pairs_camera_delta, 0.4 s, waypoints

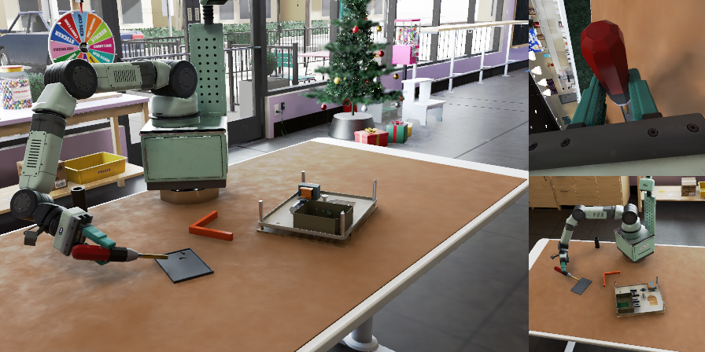R -353 168 1171, 85 44 -29, -37 89 26, 31. Camera 572, -2 -95 -30

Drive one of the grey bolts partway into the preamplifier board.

position x=+10 y=+3 z=-11 rotation rx=-0.6 ry=-4.6 rz=-1.8 grip=-31
